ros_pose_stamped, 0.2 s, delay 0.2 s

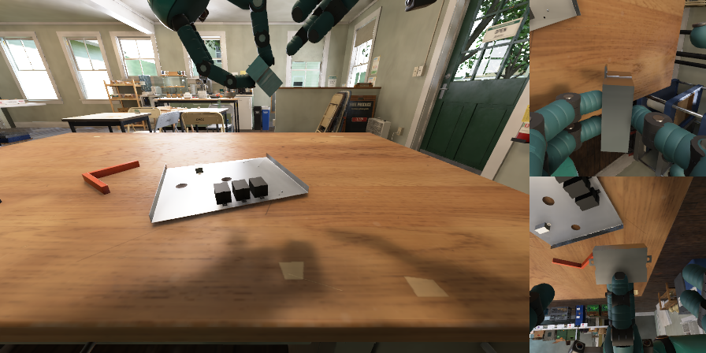R 473 -47 277, 0 71 -71, -100 0 0, 103, tips 0 -61 146, 12 59 147, -12 59 147. L 471 12 242, 0 -70 -71, 0 -71 70, 17, tips 0 16 145, 12 -18 146, -12 -18 146. Base. Head 0 24. Camera 192 -1 212, 91 0 -41, 0 -100 0
right_pose: {position: {x: 0.4732, y: -0.0470, z: 0.2768}, orientation: {x: -0.654, y: 0.653, z: 0.270, w: 0.269}}
right_gripper: {position: 0.1027}
right_thumb: {thumb_x: 0.0000, thumb_y: -0.0606, thumb_z: 0.1458}
right_index: {index_x: 0.0115, index_y: 0.0592, index_z: 0.1468}
right_middle: {middle_x: -0.0115, middle_y: 0.0593, middle_z: 0.1468}
left_pose: {position: {x: 0.4715, y: 0.0119, z: 0.2418}, orientation: {x: 0.925, y: -0.002, z: 0.000, w: 0.381}}
left_gripper: {position: 0.0170}
left_thumb: {thumb_x: 0.0000, thumb_y: 0.0165, thumb_z: 0.1447}
left_index: {index_x: 0.0115, index_y: -0.0175, index_z: 0.1463}
left_middle: {middle_x: -0.0115, middle_y: -0.0176, middle_z: 0.1461}
base: {forward: 0.0000, left: 0.0000, turn_left: 0.000}
head: {pan: 0.000, tilt: 0.420}

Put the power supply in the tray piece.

right_pose: {position: {x: 0.4730, y: -0.0461, z: 0.2770}, orientation: {x: -0.654, y: 0.653, z: 0.270, w: 0.269}}
right_gripper: {position: 0.1030}
right_thumb: {thumb_x: 0.0000, thumb_y: -0.0608, thumb_z: 0.1457}
right_index: {index_x: 0.0115, index_y: 0.0596, index_z: 0.1468}
right_middle: {middle_x: -0.0115, middle_y: 0.0596, middle_z: 0.1468}
left_pose: {position: {x: 0.4713, y: 0.0131, z: 0.2429}, orientation: {x: 0.924, y: -0.002, z: 0.000, w: 0.382}}
left_gripper: {position: 0.0026}
left_thumb: {thumb_x: 0.0000, thumb_y: 0.0041, thumb_z: 0.1394}
left_index: {index_x: 0.0115, index_y: -0.0073, index_z: 0.1427}
left_middle: {middle_x: -0.0115, middle_y: -0.0066, middle_z: 0.1421}
base: {forward: 0.0000, left: 0.0631, turn_left: 0.002}
head: {pan: 0.000, tilt: 0.422}
